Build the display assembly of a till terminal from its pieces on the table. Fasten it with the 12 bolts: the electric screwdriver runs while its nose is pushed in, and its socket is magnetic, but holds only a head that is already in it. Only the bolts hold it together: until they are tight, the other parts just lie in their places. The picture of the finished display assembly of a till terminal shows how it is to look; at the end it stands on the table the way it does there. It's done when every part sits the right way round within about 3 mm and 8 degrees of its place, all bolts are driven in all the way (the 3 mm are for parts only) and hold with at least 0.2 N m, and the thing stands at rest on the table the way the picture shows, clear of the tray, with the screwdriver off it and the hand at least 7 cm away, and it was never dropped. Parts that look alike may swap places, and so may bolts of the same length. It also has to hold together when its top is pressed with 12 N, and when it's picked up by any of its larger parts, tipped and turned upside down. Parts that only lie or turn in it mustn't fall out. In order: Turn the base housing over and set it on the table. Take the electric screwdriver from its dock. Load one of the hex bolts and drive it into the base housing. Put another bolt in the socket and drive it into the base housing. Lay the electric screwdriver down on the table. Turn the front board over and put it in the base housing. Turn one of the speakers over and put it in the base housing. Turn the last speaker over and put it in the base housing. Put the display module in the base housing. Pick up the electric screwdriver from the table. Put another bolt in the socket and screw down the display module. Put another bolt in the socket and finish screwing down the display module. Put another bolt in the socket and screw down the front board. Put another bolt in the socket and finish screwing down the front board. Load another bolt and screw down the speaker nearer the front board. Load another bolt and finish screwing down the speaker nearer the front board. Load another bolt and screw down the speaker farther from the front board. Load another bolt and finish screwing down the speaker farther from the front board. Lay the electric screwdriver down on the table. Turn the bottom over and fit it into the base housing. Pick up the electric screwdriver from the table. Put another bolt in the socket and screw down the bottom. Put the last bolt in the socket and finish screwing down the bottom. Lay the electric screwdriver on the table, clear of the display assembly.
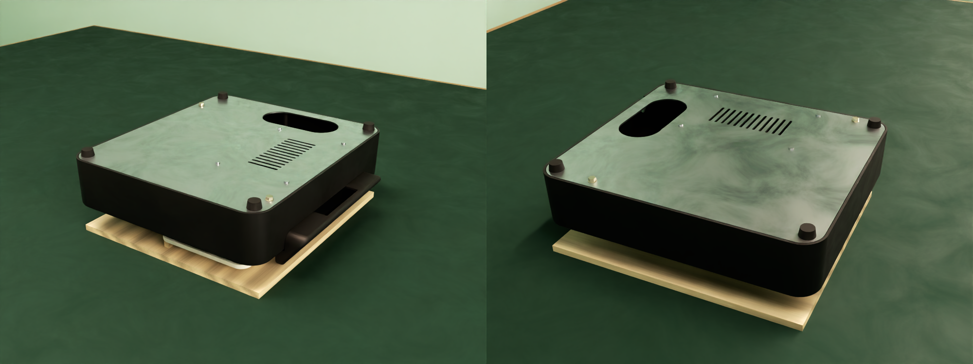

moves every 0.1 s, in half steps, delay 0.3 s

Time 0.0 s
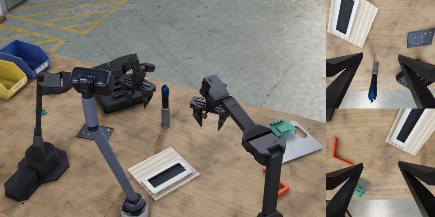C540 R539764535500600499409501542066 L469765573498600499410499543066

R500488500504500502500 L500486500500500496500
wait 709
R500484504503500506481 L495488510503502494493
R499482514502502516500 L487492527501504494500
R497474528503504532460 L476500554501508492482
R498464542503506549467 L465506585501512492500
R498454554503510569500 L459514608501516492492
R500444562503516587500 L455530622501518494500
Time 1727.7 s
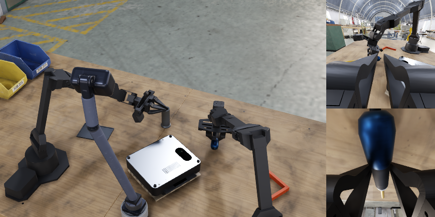C540 R552820577502596528402497519029 L498778584592504460461493408011

hold
hold
hold
hold
hold
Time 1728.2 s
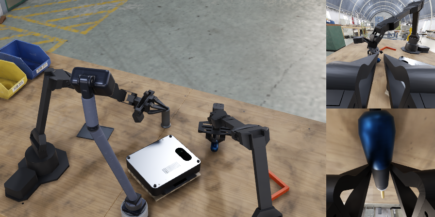C540 R552822577502596528402497519029 L498778584592504460461493408011

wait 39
L500488502
hold
hold
hold
hold
hold
hold
hold
hold
hold
hold
hold
hold
hold
hold
hold
hold
hold
hold
hold
hold
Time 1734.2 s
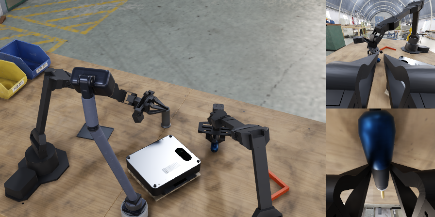C540 R552823577502596528402497519029 L498778584592504460461493408011

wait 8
R497486508
R497496508
R497504508
R497506506
R497502506504500498500
R497496506
R495494506
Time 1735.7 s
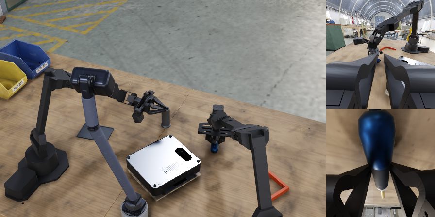C540 R552824577502596529402497519029 L498778584592504460461493408011

R495492506
R496492504
hold
hold
hold
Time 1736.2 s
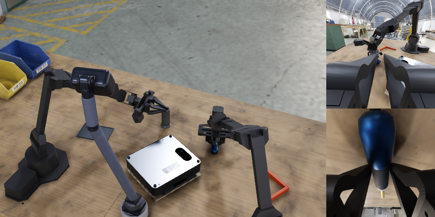C540 R553826577503596529402498519029 L498778584592504460461493408011

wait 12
R495490506506500503500
R497488506508498503515
R497486506510498503500
hold
hold
R485482505
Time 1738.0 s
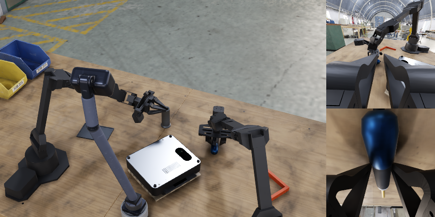C540 R553826577503595530402497518039 L498778584592504460461493408011

R487454509
R487424511
R485398511
R488380515
R493376513
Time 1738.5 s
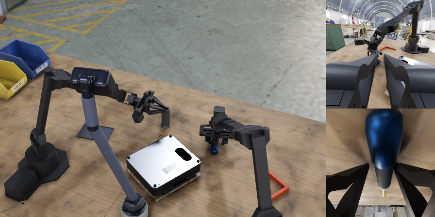C540 R554826577503595531402497518044 L498778584592504460461493408011

R493382509
R493396507
R493410507
hold
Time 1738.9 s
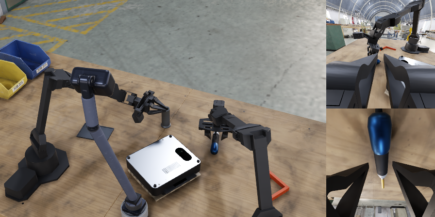C540 R553816577503596529402497518044 L498778584592504460461493408011

hold
hold
R495452510
hold
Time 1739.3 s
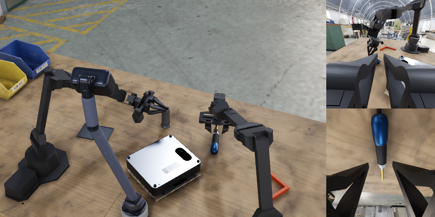C540 R553808577503596529402497518044 L498778584592504460461493408011

hold
hold
hold
hold
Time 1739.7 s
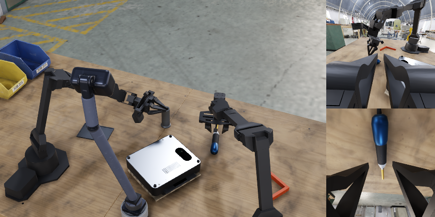C540 R553807577503596529402497518044 L498778584592504460461493408011

hold
hold
hold
hold
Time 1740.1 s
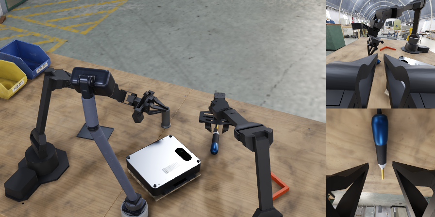C540 R553807577503596529402497518044 L498778584592504460461493408011

hold
hold
hold
hold
hold
hold
hold
hold
hold
hold
hold
R495456510
hold
hold
hold
hold
hold
hold
hold
hold
hold
hold
hold
hold
hold
hold
hold
hold
hold
hold
hold
hold
hold
hold
hold
hold
R495458510
done
